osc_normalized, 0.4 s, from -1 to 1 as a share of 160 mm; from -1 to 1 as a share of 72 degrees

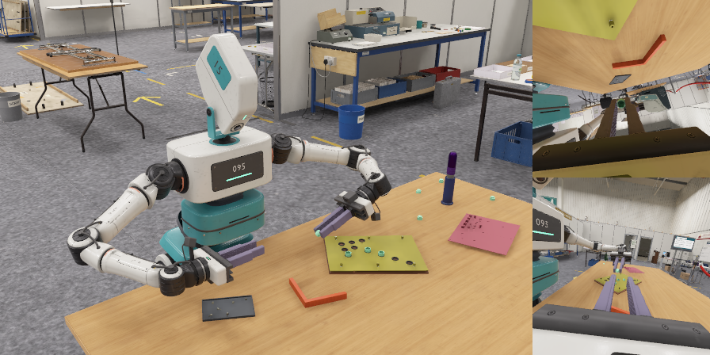R 438 -149 193, 0 100 0, 100 0 0, 26. L 427 108 152, -6 -93 -37, 99 -11 10, 18. Base. Camera 1469 -882 925, -74 56 -38, 61 79 -2

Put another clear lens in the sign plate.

[0.004, -0.006, 0.000, 0.000, 0.000, 0.000, 0.60, -0.047, 0.327, -0.145, 0.203, -0.051, -0.063, 0.98, 0.000, 0.000, 0.000]
